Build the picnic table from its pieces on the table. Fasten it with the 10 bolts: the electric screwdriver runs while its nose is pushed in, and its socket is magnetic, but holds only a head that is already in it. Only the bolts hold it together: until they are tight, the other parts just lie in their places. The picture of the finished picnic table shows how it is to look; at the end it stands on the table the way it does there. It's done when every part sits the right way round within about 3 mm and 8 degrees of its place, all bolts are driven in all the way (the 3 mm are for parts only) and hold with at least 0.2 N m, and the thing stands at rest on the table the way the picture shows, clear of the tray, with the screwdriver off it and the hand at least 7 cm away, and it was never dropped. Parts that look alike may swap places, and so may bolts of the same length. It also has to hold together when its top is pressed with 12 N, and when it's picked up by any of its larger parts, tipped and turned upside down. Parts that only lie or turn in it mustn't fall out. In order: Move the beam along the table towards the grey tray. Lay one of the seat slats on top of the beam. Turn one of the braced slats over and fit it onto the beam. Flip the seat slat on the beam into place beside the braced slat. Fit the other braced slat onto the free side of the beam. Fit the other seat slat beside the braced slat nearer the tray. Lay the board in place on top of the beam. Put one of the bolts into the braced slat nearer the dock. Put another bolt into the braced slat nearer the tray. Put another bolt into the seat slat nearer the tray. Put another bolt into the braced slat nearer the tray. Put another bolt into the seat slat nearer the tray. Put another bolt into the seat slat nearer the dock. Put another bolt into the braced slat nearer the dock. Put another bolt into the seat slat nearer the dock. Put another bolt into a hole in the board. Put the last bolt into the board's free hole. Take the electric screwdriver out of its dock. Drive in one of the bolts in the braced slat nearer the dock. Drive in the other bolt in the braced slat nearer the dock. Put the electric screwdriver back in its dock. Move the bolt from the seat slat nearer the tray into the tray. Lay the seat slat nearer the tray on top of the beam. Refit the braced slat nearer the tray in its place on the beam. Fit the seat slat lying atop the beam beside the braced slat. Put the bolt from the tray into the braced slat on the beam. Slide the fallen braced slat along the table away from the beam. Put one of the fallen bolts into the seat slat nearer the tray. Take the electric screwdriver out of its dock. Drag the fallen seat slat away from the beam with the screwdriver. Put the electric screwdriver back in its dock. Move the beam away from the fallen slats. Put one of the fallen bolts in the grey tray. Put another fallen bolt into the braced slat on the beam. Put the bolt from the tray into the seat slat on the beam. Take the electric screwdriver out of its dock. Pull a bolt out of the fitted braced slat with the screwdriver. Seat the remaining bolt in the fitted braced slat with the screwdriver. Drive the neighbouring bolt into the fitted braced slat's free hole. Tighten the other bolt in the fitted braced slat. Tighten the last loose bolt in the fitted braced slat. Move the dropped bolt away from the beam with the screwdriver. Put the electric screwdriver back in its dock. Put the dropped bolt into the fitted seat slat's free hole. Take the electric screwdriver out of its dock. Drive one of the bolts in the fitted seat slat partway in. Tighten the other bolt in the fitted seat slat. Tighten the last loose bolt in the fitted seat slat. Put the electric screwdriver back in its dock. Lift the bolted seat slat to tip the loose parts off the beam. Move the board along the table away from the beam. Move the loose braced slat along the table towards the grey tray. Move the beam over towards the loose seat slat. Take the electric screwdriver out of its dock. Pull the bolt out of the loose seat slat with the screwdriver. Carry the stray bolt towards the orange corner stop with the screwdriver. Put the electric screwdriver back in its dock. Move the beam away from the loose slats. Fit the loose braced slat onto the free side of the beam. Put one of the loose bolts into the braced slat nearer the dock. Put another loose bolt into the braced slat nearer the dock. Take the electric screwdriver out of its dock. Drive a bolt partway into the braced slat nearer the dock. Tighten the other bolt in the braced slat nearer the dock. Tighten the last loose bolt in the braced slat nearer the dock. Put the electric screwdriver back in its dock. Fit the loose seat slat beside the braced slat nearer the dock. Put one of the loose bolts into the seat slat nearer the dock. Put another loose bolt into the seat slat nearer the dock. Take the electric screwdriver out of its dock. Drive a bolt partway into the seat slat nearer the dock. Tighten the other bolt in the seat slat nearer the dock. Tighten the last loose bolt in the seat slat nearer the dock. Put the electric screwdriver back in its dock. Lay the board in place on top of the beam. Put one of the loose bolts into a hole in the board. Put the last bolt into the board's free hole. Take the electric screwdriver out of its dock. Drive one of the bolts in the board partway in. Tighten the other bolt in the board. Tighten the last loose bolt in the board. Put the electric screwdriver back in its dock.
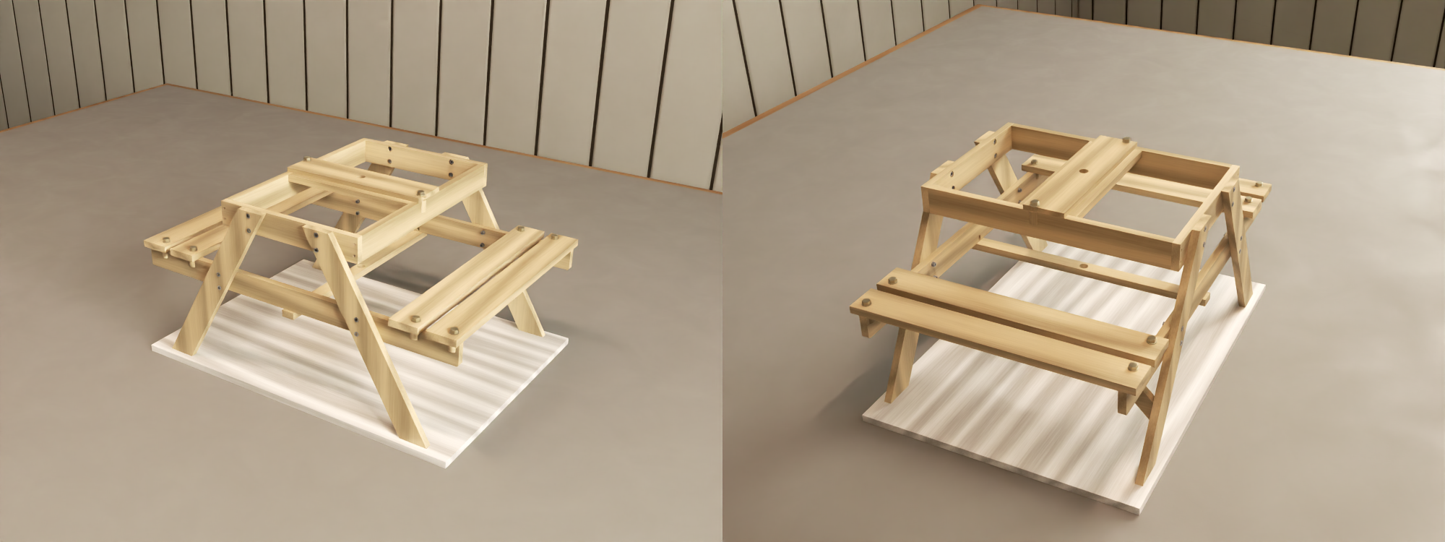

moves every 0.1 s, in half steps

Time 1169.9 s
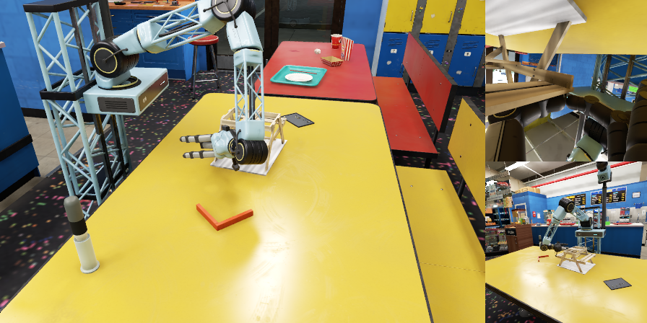C530 R469649568449522583416508447000t500487658i530616665m500510660r470610668e492537571

R498504499
hold
hold
hold
hold
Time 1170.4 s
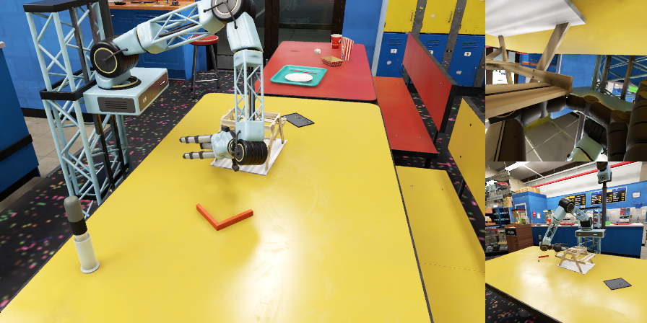C530 R469649567449522583416508447000t500487658i530616665m500509660r470610668e492537571

Re498498492
hold
hold
R500502500
hold
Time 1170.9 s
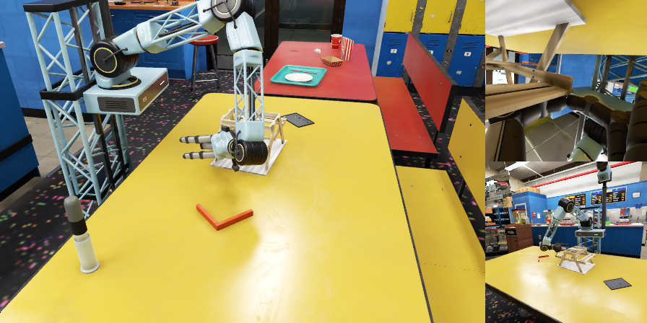C530 R469649568449522583416508447000t500487658i530616665m500509660r470610668e491537570

hold
hold
hold
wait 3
Rm500499499
Rt500499500i500501500m500501500
